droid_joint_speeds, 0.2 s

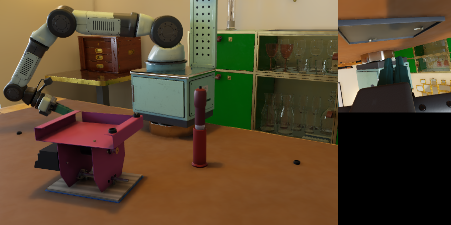R joints 46 78 -10 70 0 93 -12, 210 -351 65, -65 58 -49, -67 -74 0, 6. Camera 1062 734 417, -79 -56 -26, -57 82 -2

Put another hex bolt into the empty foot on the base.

[-0.37, -0.62, 0.09, 0.74, 0.04, -0.45, 0.14, 1.00]
